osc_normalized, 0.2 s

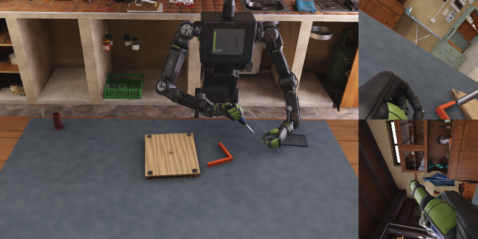R 499 38 315, 10 77 63, 99 -6 -9, 0, tips 65 95 80, 22 46 73, 5 45 74, -12 42 73, -29 45 71. L 469 162 71, 7 -96 -26, -100 -7 -1, 0, tips 17 -39 106, 19 -52 108, 6 -43 70, -10 -41 62, -21 -40 56. Base. Camera 1916 -252 1201, -82 0 -57, 0 100 1

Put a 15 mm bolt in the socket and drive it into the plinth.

[-0.011, -0.111, 0.051, -0.172, -0.019, -0.036, 1.00, 0.000, 0.000, 0.000, 0.000, 0.000, 0.000, 0.000, 0.000, 0.000, 0.000, 0.000, 0.000, 0.000, 0.000, 0.000, 0.000, 0.000, 0.000, 0.000, 0.000, 0.000, 1.00, 0.000, 0.000, 0.000, 0.000, 0.000, 0.000, 0.000, 0.000, 0.000, 0.000, 0.000, 0.000, 0.000, 0.000, 0.000, 0.000, 0.000, 0.000]
